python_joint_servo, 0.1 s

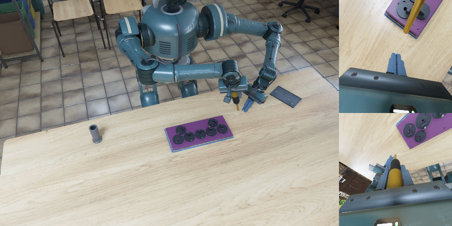R joints 98 -2 -88 70 -68 75 -84, 436 162 237, -14 39 -91, -44 -85 -30, 30. L joints 43 76 -57 115 89 -62 143, 399 279 65, 15 -39 -91, -94 -34 0, 2. Torso joints 341. Base. Camera 1074 -352 1031, -61 20 -77, 31 95 1
right.servo_j([1.710, -0.034, -1.534, 1.223, -1.184, 1.311, -1.473])
right.gripper.move(0.030)
left.servo_j([0.744, 1.322, -0.988, 2.016, 1.560, -1.087, 2.497])
left.gripper.move(0.002)
torso.move(0.341)
base.move(0.000, 0.000, 0.000)

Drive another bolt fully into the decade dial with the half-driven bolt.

right.servo_j([1.677, -0.023, -1.527, 1.226, -1.161, 1.246, -1.491])
right.gripper.move(0.000)
left.servo_j([0.750, 1.327, -0.983, 2.022, 1.567, -1.095, 2.500])
left.gripper.move(0.000)
torso.move(0.337)
